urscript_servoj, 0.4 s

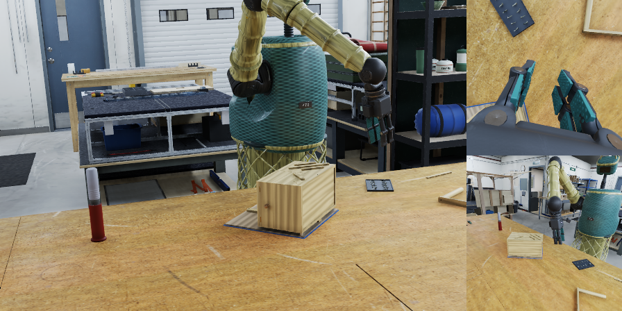R joints 133 11 32 94 -21 -51 108, 762 -3 238, -10 22 -97, 97 23 -5, 41. Torso joints 610. Base. Camera 2355 -1064 626, -92 31 -22, 33 94 -5
servoj([2.3187, 0.1946, 0.5610, 1.6373, -0.3707, -0.8860, 1.8926])
rq_move(162)
set_torso([0.610])
set_base([0.000, 0.000, 0.0000])

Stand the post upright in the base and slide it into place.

servoj([2.0843, 0.2395, 0.7230, 1.4785, -0.2940, -0.9043, 1.7358])
rq_move(143)
set_base([0.000, 0.000, 0.0003])
